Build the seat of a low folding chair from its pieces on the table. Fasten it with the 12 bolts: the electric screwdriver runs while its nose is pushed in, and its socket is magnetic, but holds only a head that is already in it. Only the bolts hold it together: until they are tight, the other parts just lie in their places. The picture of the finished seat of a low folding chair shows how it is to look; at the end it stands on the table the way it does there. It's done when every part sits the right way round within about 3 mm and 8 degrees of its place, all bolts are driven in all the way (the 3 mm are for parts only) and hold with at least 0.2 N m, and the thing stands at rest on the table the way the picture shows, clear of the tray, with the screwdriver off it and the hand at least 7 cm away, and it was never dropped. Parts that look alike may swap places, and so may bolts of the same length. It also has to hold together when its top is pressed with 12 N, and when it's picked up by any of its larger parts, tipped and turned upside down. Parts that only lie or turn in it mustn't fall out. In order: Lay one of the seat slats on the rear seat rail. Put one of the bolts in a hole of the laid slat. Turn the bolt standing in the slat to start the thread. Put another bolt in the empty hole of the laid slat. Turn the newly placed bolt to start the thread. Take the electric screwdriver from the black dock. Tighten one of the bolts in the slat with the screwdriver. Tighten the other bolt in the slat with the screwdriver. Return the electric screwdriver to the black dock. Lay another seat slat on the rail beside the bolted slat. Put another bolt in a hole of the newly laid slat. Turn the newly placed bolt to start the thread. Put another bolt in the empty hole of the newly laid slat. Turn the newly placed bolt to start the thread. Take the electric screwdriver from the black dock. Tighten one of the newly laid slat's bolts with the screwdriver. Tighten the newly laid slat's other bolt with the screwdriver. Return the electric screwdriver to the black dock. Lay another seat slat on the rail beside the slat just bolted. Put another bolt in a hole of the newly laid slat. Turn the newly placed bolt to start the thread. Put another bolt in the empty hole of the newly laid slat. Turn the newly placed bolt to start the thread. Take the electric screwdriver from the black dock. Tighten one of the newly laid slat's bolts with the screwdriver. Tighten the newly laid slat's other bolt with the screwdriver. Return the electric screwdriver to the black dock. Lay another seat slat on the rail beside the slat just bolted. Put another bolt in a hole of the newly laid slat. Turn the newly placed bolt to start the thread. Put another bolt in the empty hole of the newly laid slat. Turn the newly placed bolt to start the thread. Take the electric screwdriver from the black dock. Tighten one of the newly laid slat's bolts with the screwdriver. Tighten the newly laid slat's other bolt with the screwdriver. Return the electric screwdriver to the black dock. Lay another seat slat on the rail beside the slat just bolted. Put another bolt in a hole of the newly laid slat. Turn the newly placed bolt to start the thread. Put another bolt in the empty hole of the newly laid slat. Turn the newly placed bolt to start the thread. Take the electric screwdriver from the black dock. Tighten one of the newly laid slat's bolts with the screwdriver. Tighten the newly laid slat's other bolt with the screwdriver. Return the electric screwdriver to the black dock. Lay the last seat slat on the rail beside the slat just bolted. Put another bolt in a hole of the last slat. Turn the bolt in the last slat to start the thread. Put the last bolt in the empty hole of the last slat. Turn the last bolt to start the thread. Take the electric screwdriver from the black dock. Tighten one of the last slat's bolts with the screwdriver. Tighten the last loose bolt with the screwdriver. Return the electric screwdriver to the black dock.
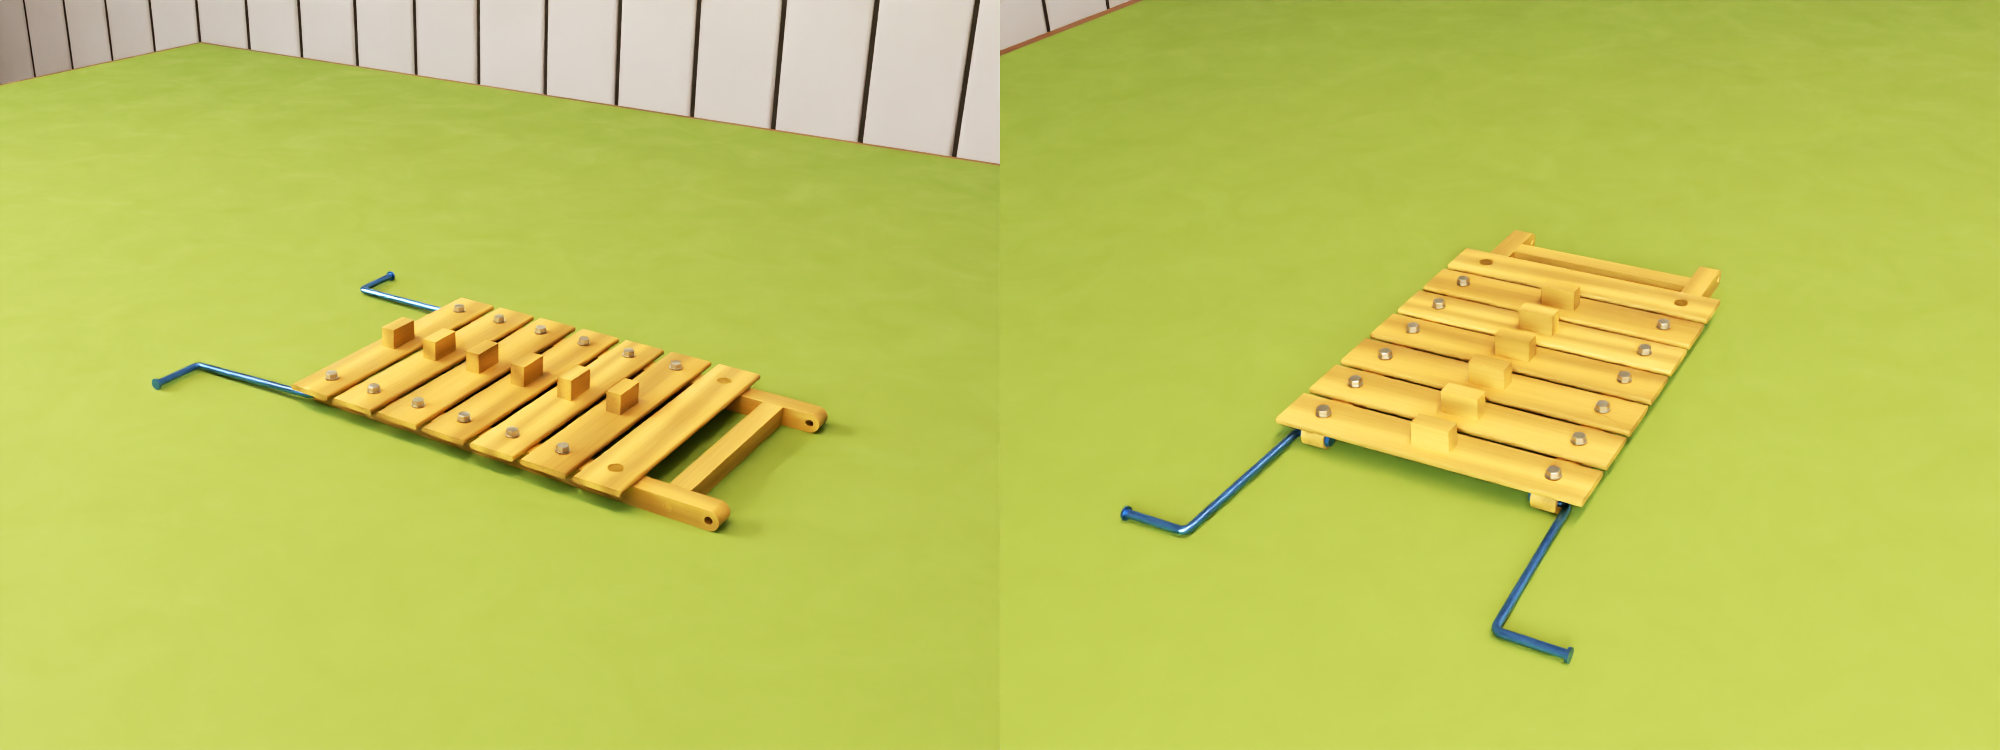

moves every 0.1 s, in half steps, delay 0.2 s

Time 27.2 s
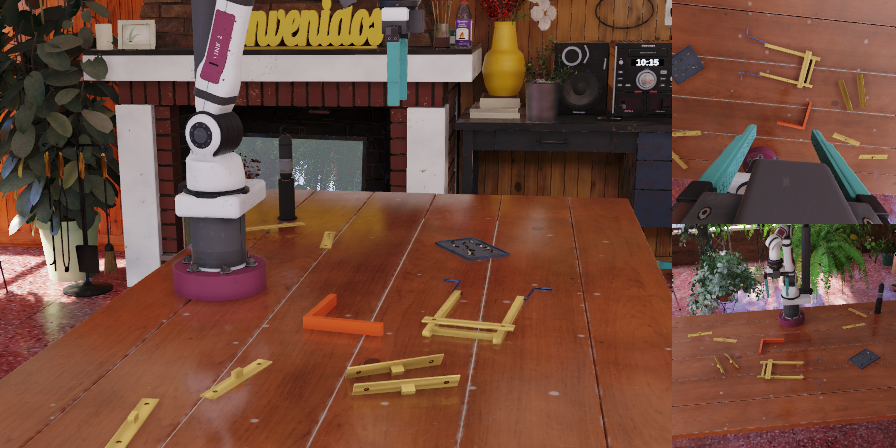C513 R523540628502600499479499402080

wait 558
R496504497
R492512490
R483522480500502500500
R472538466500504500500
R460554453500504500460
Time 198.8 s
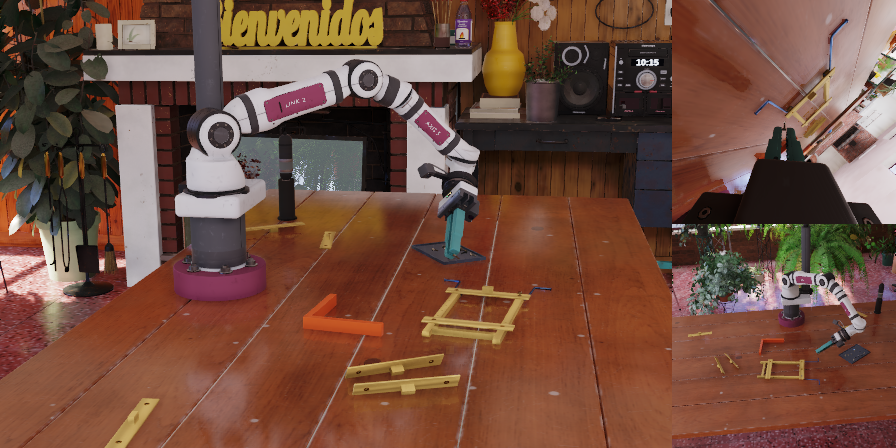C513 R552614667486555418560439449006

R499500443488456571500
R499504441488460569500
R498508449491468557500
R498512457491476543500
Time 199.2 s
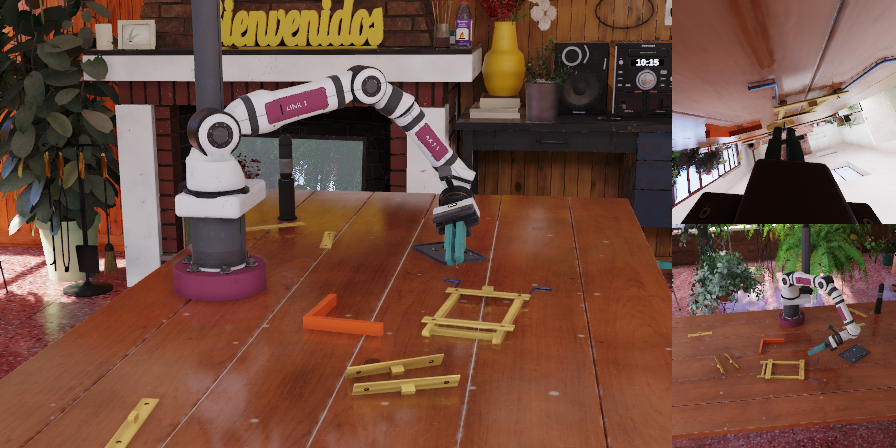C513 R553614654489542410595478479006

R500516471495484527500
R501520486497492514500
R501520496
R500516500
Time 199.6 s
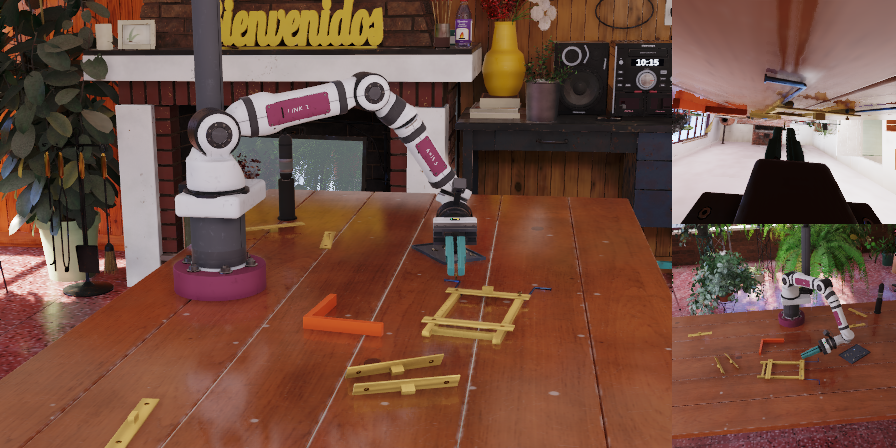C513 R553618648492536407600500491006

R500510500
R500504500
R500502500
hold
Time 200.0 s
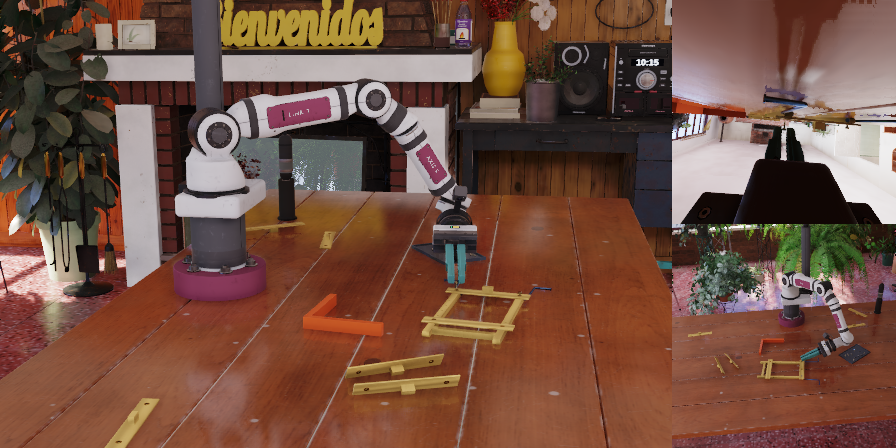C513 R553620648492536407600500492006

hold
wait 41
R502502500502500502500
R502502500504500503500
R502502500
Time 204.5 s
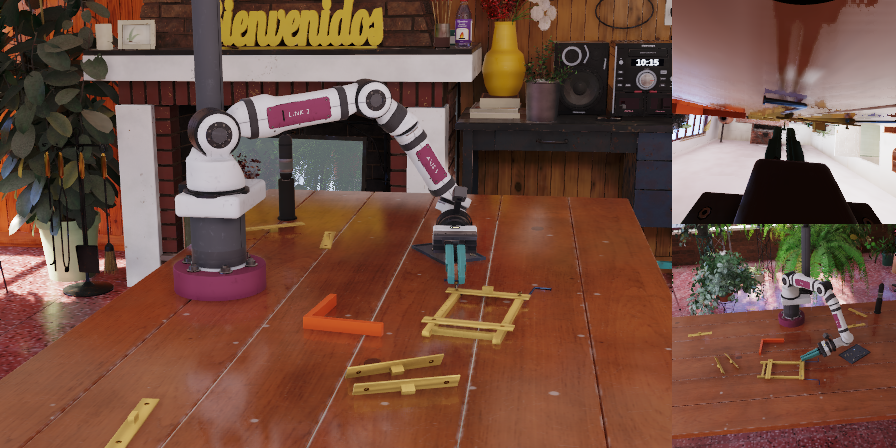C513 R553620648492536407600501492006

R502504500
R502506500
R500508500
R500506500
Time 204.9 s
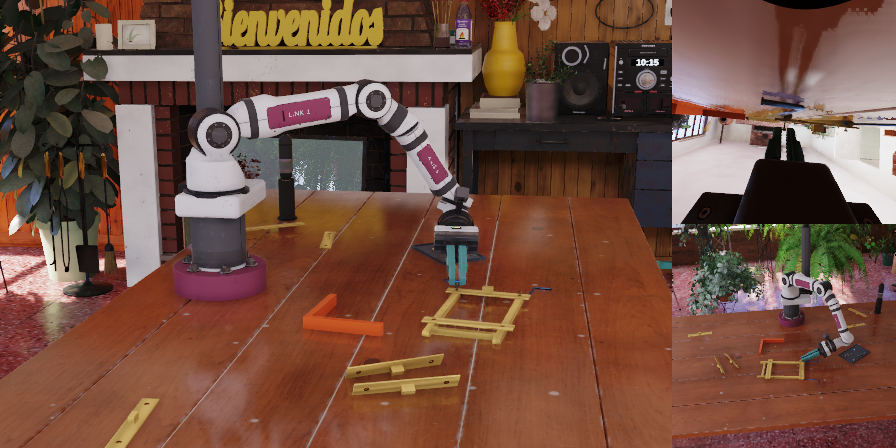C513 R553621648492537408600501491006

R500504500
R500504500
hold
R500502500
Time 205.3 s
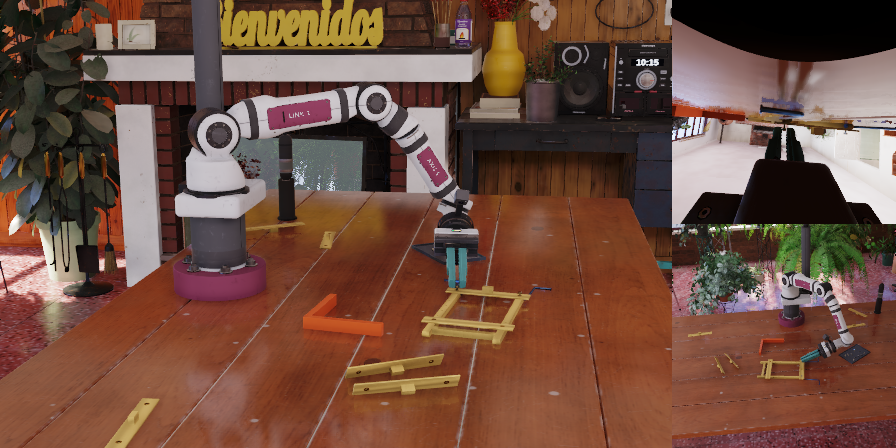C513 R553622648492537408600501491006

R500502500
hold
R500504500
hold
R500502500
hold
